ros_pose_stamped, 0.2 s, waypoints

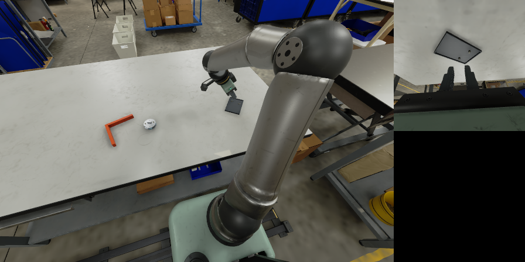R 518 -185 84, 4 -56 -83, 100 6 1, 22. Base. Camera 4 131 548, 58 -15 -80, -25 -97 0
pose: {position: {x: 0.5178, y: -0.1846, z: 0.0836}, orientation: {x: 0.656, y: 0.697, z: -0.197, w: 0.215}}
gripper: {position: 0.0220}
base: {forward: 0.0000, left: 0.0000, turn_left: 0.000}

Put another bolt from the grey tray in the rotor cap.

pose: {position: {x: 0.5182, y: -0.2155, z: 0.0613}, orientation: {x: 0.636, y: 0.689, z: -0.234, w: 0.257}}
base: {forward: 0.0000, left: -0.0005, turn_left: 0.000}
